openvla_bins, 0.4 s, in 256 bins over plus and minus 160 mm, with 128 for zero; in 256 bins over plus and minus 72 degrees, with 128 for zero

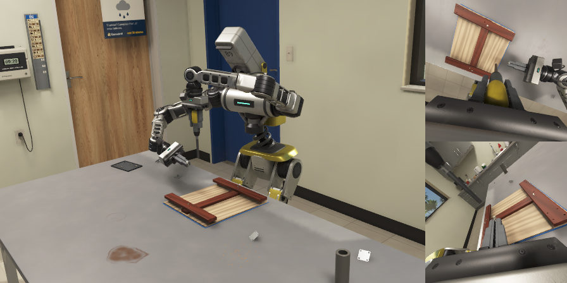R -114 96 1919, 73 40 -56, -66 61 -43, 2. L -69 -72 1830, 4 96 28, -74 -16 65, 34. Base. Camera 1529, -5 -96 -29

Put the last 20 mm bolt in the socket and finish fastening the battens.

158 127 97 89 119 141 0 128 128 128 128 128 128 57 128 128 128
